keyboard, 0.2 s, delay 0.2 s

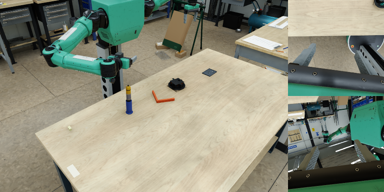R -89 537 1104, 36 14 92, -93 0 36, 84. L 366 552 1776, 0 100 0, -85 0 -53, 92. Base. Camera 960, 0 59 81, 100 0 0

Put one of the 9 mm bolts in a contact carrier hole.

B 0 57 0.0
